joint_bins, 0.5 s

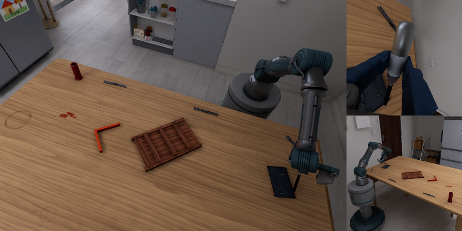R joints -9 41 81 36 86 9, 548 225 109, -47 52 -71, 32 85 41, 29. Torso joints 11. Base. Camera 1111 -303 887, -60 -13 -79, -32 94 9

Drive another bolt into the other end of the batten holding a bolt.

111 123 125 48 128 84 0 128 128 128 128
